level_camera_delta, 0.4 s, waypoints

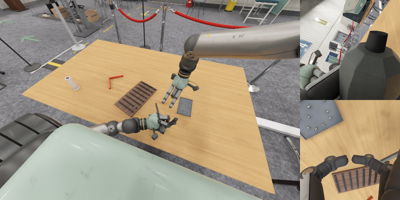R 151 490 370, -11 98 -15, -61 -19 -77, 5, tips 0 -12 129, 23 98 133, 0 11 130, -23 102 129. L 128 471 209, 99 -6 12, 10 95 -30, 0, tips 0 -1 138, 23 33 50, 0 17 77, -23 33 50. Base. Head 20 55. Camera 635, 0 82 57, 100 0 0

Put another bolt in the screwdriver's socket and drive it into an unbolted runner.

R552522483508438492500t500500500i500501498m500500500r500499500 L469443594442483484500t500485493i499455470m501474442r501453470 B500500500
